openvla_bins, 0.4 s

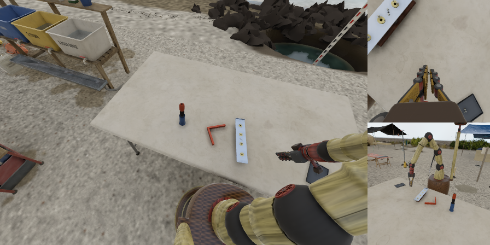R 557 187 791, 0 28 96, 88 -46 14, 5. Base. Camera 852, 0 -53 -85

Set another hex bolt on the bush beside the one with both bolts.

72 87 147 110 133 111 1 128 128 128
